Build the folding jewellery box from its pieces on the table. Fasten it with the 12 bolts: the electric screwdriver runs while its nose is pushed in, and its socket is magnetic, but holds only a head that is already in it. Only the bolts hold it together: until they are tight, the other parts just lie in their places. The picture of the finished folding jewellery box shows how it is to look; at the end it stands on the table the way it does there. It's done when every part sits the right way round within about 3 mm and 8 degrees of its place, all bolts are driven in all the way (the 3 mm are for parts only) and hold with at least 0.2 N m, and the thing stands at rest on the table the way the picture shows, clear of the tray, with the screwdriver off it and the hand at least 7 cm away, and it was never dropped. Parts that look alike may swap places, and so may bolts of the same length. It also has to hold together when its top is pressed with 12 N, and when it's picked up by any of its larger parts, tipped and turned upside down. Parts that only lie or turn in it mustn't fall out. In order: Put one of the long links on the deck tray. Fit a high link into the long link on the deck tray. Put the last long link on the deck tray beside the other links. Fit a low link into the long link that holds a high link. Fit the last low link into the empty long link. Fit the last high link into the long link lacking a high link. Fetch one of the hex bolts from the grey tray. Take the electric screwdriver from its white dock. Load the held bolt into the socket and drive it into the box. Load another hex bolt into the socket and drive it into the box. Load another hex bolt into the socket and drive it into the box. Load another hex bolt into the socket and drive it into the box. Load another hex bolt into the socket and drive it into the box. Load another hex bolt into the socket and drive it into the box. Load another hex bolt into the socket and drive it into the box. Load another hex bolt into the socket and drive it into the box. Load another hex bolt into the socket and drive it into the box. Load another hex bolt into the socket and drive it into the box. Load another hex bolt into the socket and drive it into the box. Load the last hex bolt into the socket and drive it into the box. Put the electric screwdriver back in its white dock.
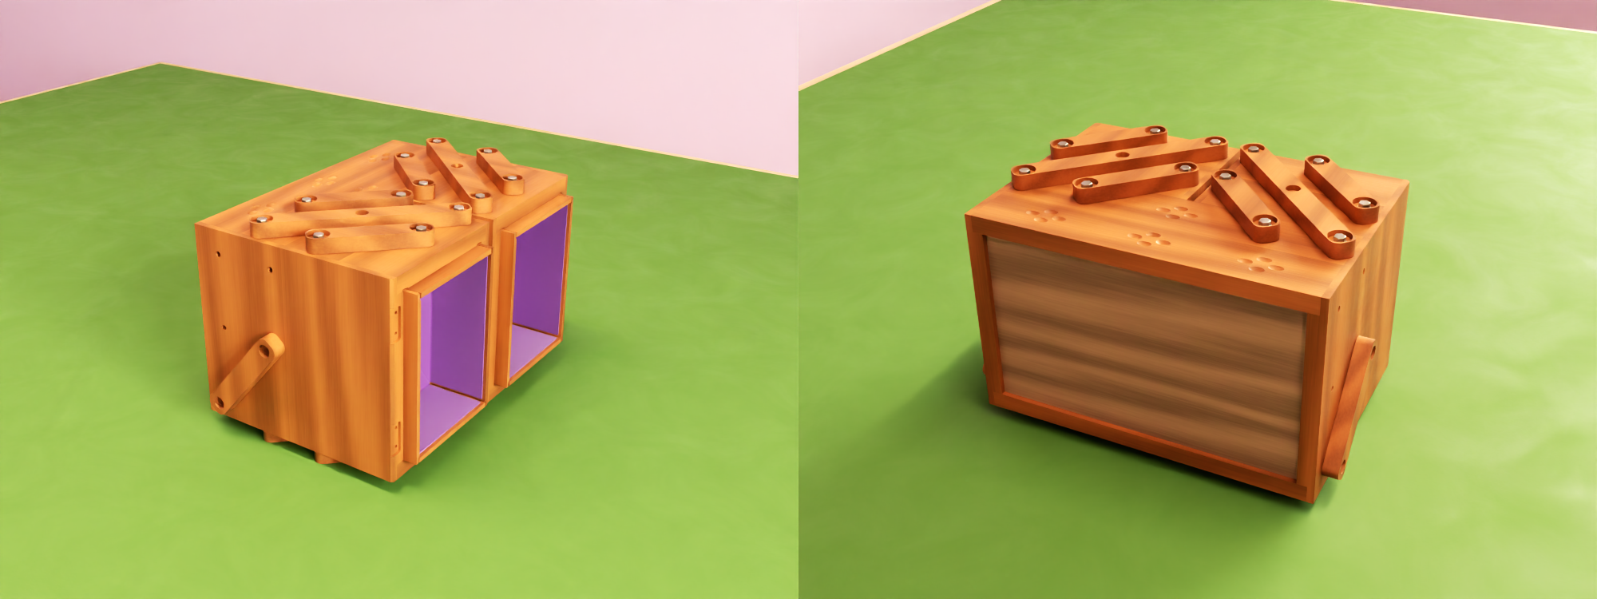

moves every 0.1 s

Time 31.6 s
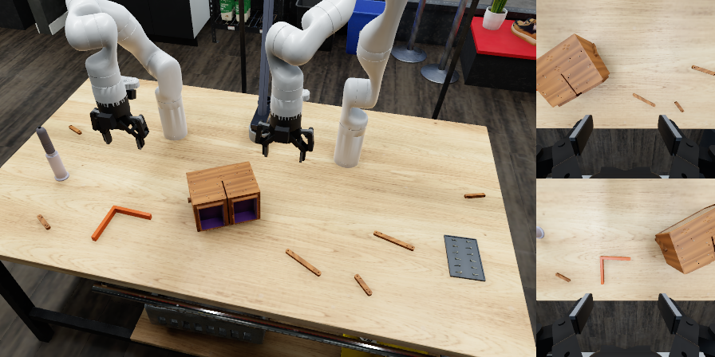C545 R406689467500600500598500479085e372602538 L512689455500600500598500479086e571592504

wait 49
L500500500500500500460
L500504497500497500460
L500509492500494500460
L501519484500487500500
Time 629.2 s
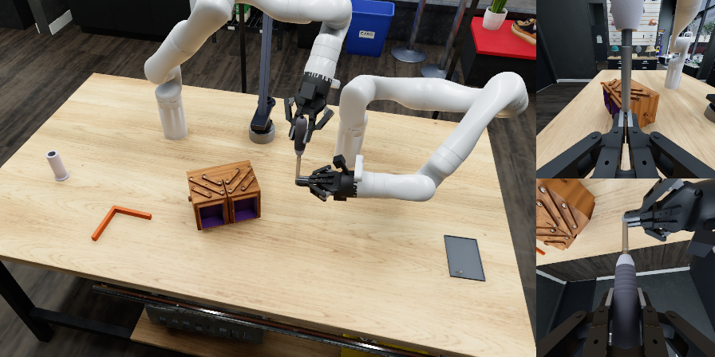C545 R522674459472575440590499457028e467616524 L525715460403514521521499598002e653655477

hold
hold
R499497500
R497494501 L505500498
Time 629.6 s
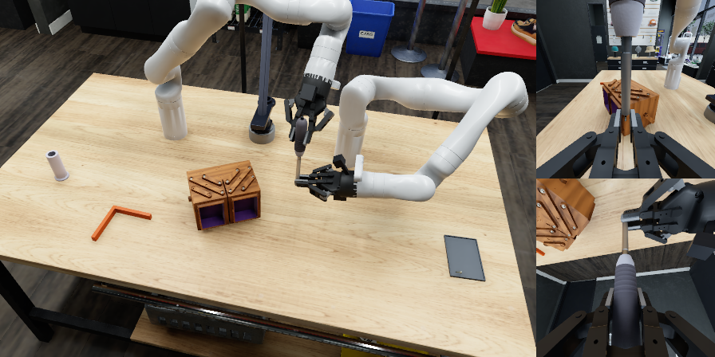C545 R522675459472575440590499457028e467616524 L524715460403514521522499598011e652655477

R493490502 L512499496
R480491502 L525493492504499497497
R465496502 L536485488509498493500
R458501502 L534479489514497489503e483448522
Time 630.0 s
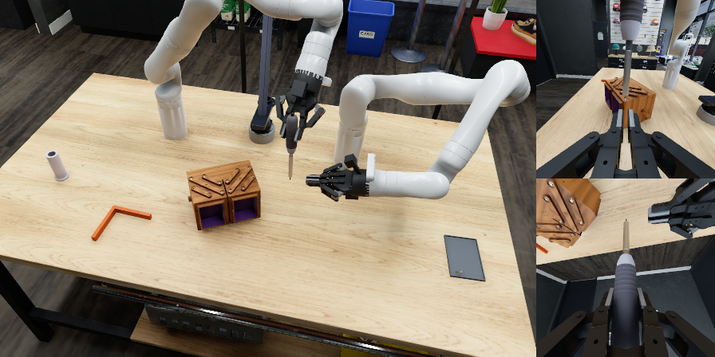C545 R514673459472575440590498457029e460611525 L534711457404517521520492598006e652646483

R456505504 L527477490516496487500e471442519
R454506504 L524477490517495486500
R454506503 L525479489518494486500
R456505503 L527482488518493486500
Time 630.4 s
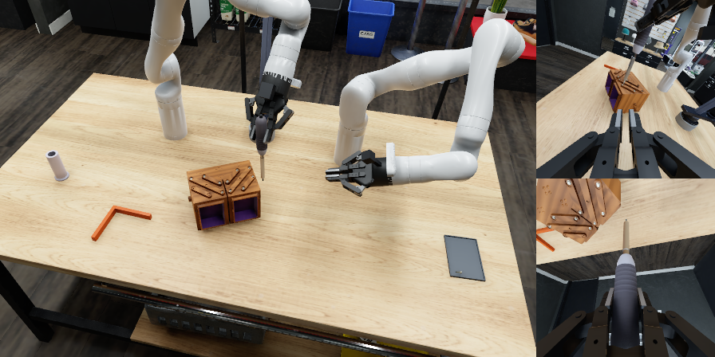C545 R495676461473575440590498457029e442601529 L545702453407531520508465593009e640624492

R455505503 L529486486518493486500
R454505504 L530489485519492486500
R454505504 L532490485519491486500
R455505505 L535491485518490485500
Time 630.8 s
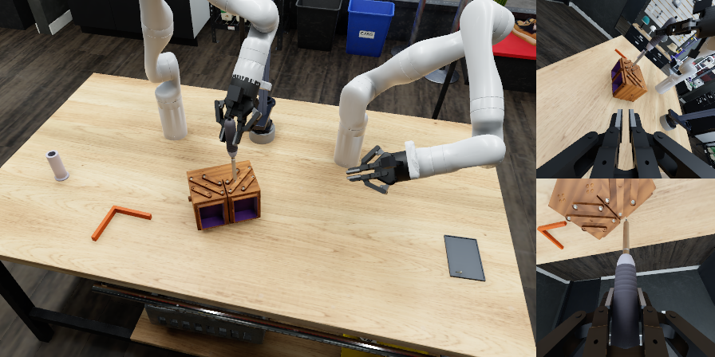C545 R475679462473575440590498457029e428594538 L558696447412544519487441579009e630614495

R455505505 L537493484518489484500
R455505504 L538495484518488484500
R456506503 L540498484518486484500
R459507504 L542500484518484483500
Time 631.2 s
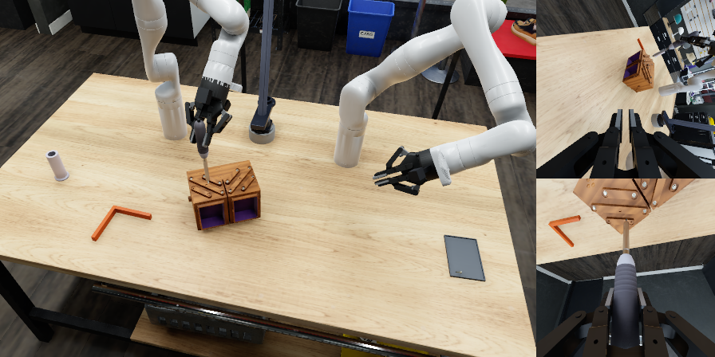C545 R455681463473575440590498457029e417590550 L575694440421559517459428556009e624610495

R470509503 L542502483518483483500
R485510502 L541504482517482483500
R495508501 L542507482517481483500
L543509482516479483500
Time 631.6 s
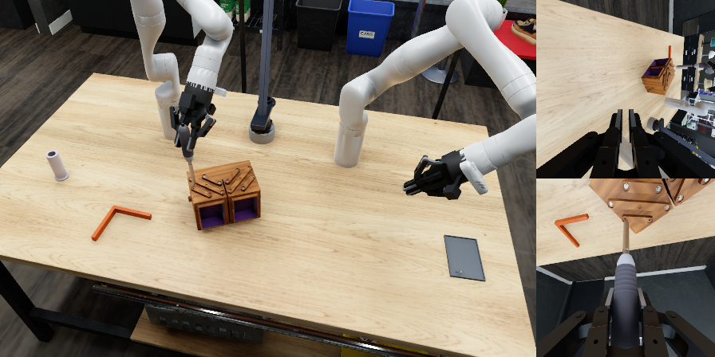C545 R447686464473575440590498457029e415589555 L593696433433572514431431522009e621610490

L542513483516477482500
L541517485515475482500
L539522486514474482500
L537526486512474482500
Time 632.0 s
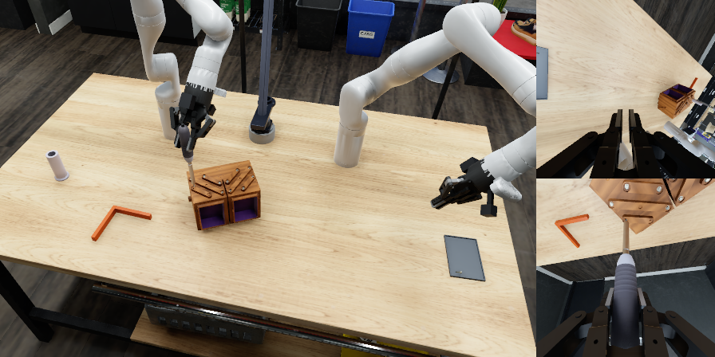C545 R447686464473575440590499457029e415589555 L611703426448585511416451479009e618612485

L532529486511474482500
L529534488509473483500
L525539490508472483500
L522544492507472483500
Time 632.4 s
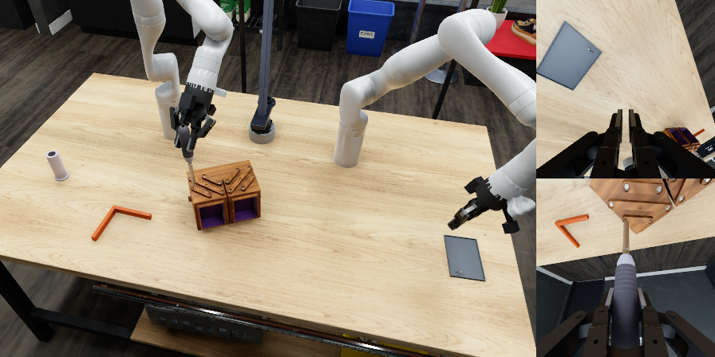C545 R447686464473575440590499457029e415589555 L624718421466594507424477440009e613614479

L519545493505472484500e476503483
L518545494503472485500
L516544495502473485500
L513544495501473486500
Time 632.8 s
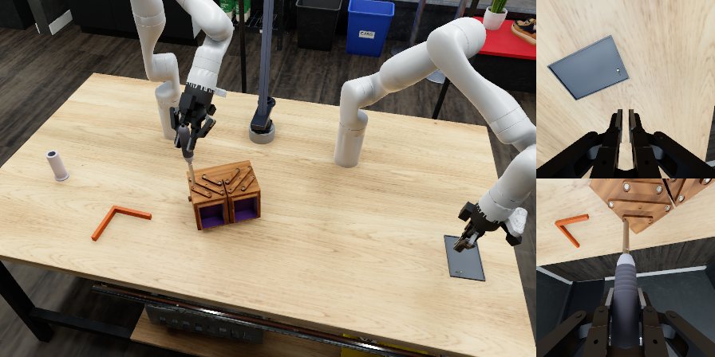C545 R447686464473575440590499457029e415589555 L632737418484599503452495412009e605616471

L511542495499474487500
L509533497499480489500
L504522499499487493500
L501510499499493496500
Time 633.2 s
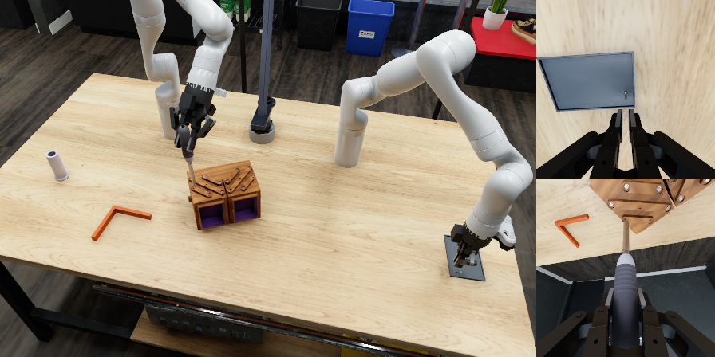C545 R447686464473575440590499457029e415589554 L635751417498600500480500402009e599620464

L500504500
hold
hold
hold
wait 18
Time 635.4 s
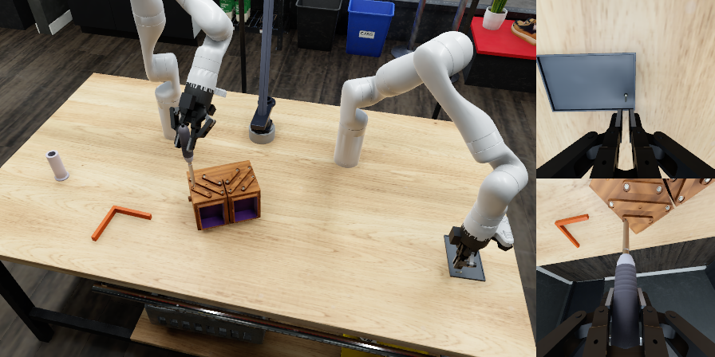C545 R447686464473575440590499457028e415589555 L635752417499600500482500402009e598620463

R500500500 L501501500499500500500
R499501500 L503506501495501501500
R498502499 L505511502492501501500
R498502499 L504514502493501501500
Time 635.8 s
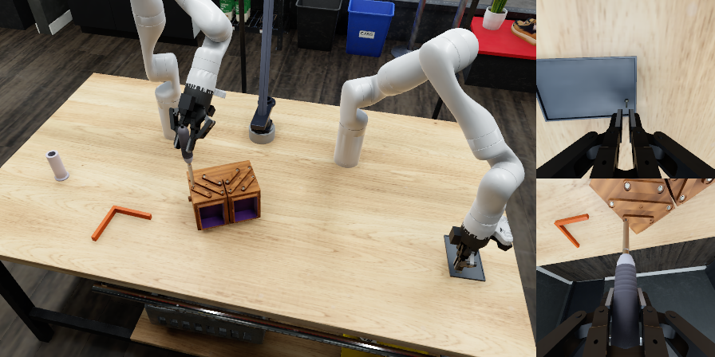C545 R446686464472575440590499457028e415589554 L637756417498600493481493402009e601619465

R499502499 L501513500495501501500
R500502500 L501510500
L501507500
R501500500
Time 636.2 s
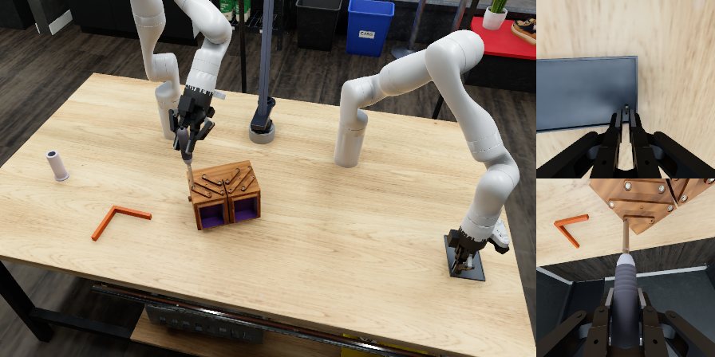C545 R446687463472575440590499457028e415589554 L637760417498599490481490402009e605620466

L501502500
R501500500 L501501501504500499500
R501500500 L501501502507500499500
R500501501 L500501502507500499500
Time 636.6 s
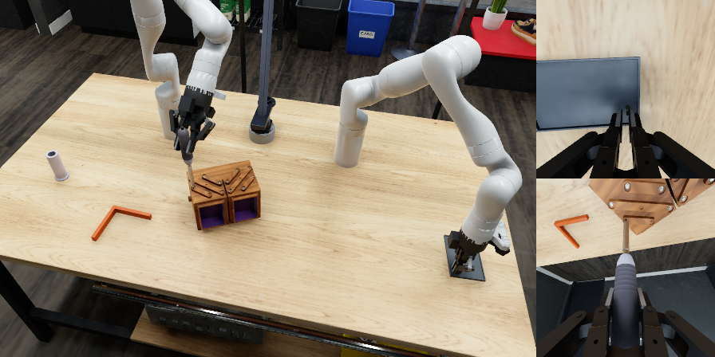C545 R446688463472575440590499457028e415589553 L638760418499600496481496402009e603622463

L501501503506500498500
R500500499 L499501503
R500499497 L500500503501500500500
R501500499 L501500501
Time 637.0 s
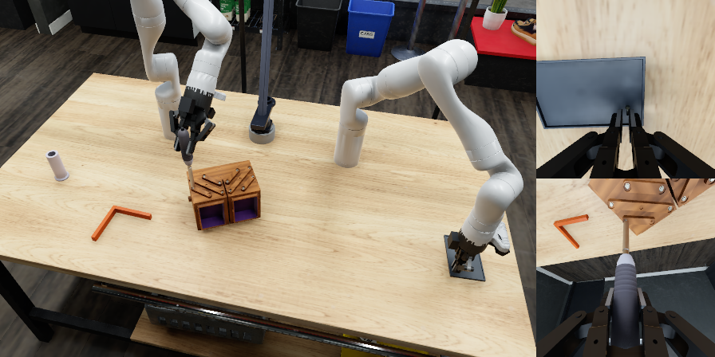C545 R446688463472576441590499457028e415589553 L638760419500600500481500402009e601624461

R501501501 L499500498
R501501501 L499501497
R500501500 L500502498
L501502499
